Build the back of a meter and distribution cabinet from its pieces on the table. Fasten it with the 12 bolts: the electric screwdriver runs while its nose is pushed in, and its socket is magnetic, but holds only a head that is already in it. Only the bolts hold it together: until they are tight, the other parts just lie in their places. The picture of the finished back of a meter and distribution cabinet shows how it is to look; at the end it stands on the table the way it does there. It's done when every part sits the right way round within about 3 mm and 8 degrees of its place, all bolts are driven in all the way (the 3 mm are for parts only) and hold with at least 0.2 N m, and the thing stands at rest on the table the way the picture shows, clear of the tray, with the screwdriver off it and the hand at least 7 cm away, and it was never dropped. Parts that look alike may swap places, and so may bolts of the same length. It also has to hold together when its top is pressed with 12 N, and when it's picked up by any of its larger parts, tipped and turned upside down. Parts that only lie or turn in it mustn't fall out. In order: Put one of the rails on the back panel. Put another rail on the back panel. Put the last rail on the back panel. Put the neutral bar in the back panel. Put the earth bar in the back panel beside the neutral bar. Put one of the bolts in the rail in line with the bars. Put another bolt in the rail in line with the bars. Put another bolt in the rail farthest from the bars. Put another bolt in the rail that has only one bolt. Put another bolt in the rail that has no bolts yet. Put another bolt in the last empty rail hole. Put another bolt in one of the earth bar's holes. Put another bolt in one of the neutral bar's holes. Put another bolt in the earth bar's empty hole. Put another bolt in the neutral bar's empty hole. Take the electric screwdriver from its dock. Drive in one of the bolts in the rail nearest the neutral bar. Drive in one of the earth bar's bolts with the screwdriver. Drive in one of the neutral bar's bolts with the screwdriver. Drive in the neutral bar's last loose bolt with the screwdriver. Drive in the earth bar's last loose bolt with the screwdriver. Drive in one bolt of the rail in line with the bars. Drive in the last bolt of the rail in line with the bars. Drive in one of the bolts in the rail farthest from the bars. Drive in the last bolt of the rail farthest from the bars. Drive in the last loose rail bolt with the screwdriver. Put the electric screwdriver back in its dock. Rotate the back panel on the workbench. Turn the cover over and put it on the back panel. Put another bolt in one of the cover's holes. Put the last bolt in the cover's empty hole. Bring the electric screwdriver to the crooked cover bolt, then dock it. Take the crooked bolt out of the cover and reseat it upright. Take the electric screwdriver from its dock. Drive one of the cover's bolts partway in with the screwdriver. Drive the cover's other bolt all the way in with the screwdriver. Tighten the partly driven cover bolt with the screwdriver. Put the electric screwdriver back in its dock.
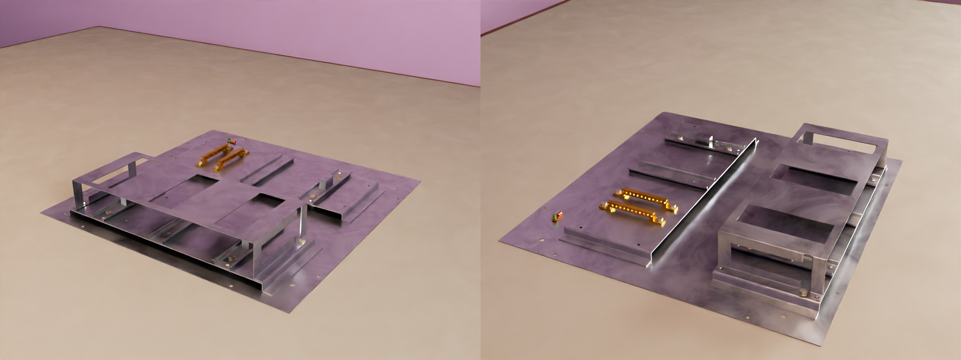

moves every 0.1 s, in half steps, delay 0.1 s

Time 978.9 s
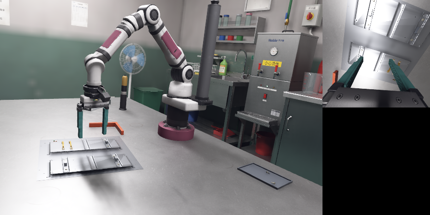C513 R442581459500600504419502441077

R500522450492492499500
R498518470494494500500
R499512486
R498508496
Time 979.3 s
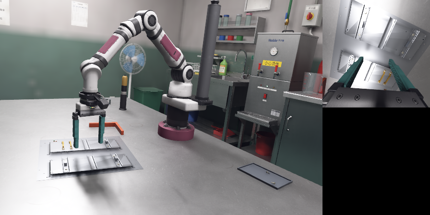C513 R442585450500600500423500436077

R498504498
hold
R500500500
hold
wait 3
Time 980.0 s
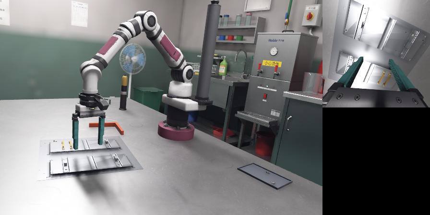C513 R442586450500600499423500436077

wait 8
R500502500
R500506500
R502514498
R502520498
R500524498
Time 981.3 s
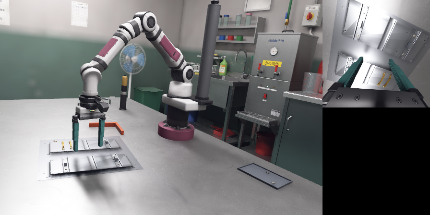C513 R442588449500600499423500436077

R500524500
R502518500
R502512500
R500508500
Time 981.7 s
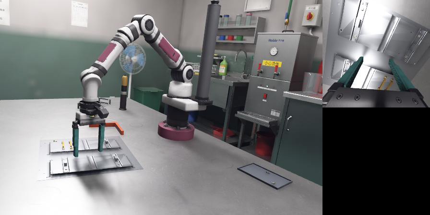C513 R442592449500600499423500436077

hold
R500502500
hold
hold
hold
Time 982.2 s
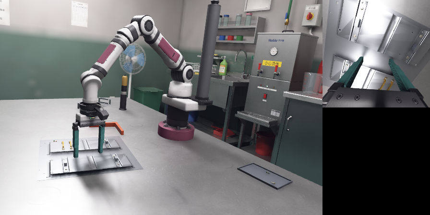C513 R442593449500600499423500436077

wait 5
R500500500500498502500
R500500500500494502500
R500500500500488500500
R500500500500482500500
R500500500500478500500
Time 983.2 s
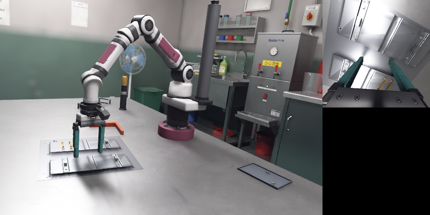C513 R442593449499600499426499433077

R500500500500476500500
R500500500500474500500
R502500500500474500500
R504500502502470500500
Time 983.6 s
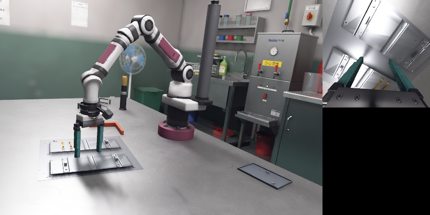C513 R442593449500600499438499422077

R504500502502464500500
R506500502500462500500
R506502502500460500500
R504502502502458500500
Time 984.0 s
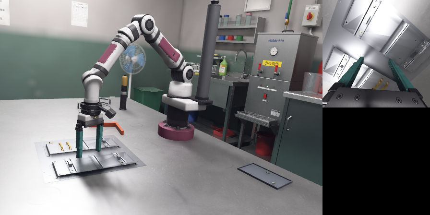C513 R442593449500600499448499414076

R504502502502456500500
R504502502502456498500
R506502504502456500500
R506502504502454500500
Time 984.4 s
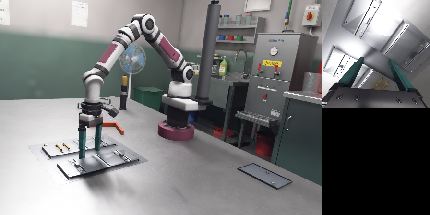C513 R443593449500600499464499407075

R506502504502454500500
R504502504502454500500
R502502504502452500500
R502502504502452500500
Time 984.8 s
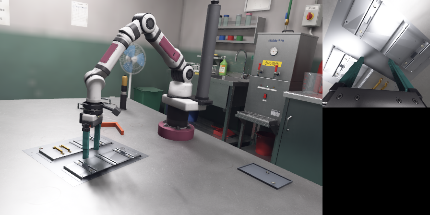C513 R444593450500600498484498401075

R502502504502452500500
R504502504502452500500
R502502506502452502500
R500502506502450502500
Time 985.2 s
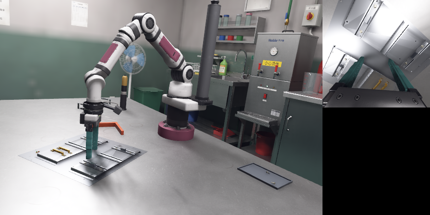C513 R444593450501600498504498400074

R504502506502452500500
R502502504502454500500
R502502504504456500500
R502500506504458500500
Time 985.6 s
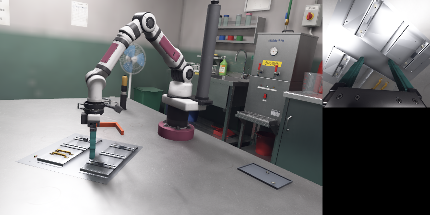C513 R444593451501600498525498403074

R505500508504462500500
R502502504502470500500
R500500502502476502500
hold
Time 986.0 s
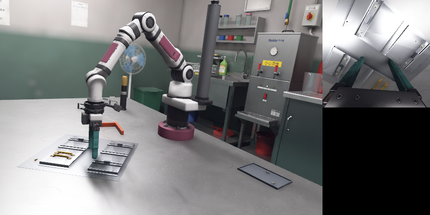C513 R444593451501600499540498408073

R502502502502488500500
hold
R502502502502492500500
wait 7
R502502502502492500488
hold
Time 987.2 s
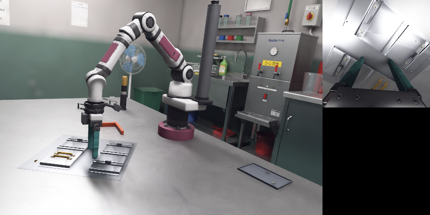C513 R444593451501600498542498409073

hold
hold
hold
hold
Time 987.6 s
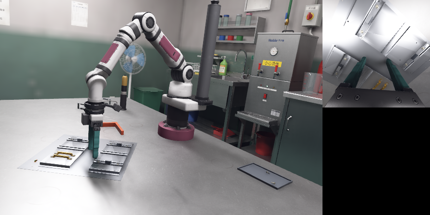C513 R445593451501600499545499411061

hold
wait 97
R500498500
R500494500
R500488500
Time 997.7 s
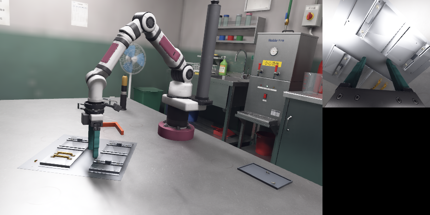C513 R445593451501600499545499411061

R500480502
R500472504500502500500
R497462514496510498500
R492456525492520493500
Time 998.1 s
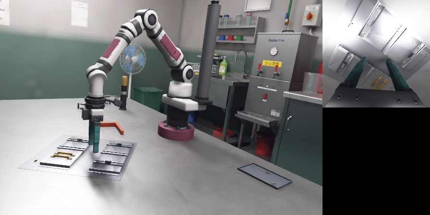C513 R445588452501600499544498410061

R489454545489532487500
R485454561487544483500
R481456571483554483500
R476458574481558483503
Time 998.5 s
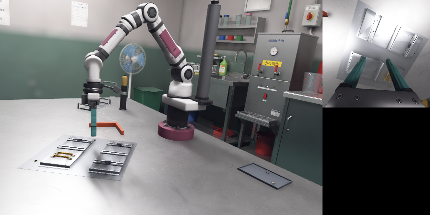C513 R442579461507599490522488403061

R474464578479562480500
R474470580479564482495
R476474580479564484500
R478478583479564484487
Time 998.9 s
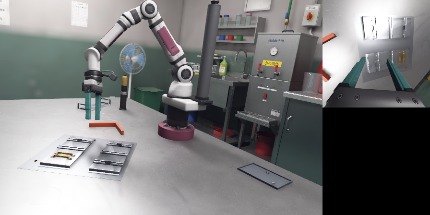C513 R436570481510594466469471410060

R478482585479564486500
R478486585479564488495
R476488584479566488500
R474488586479566488496
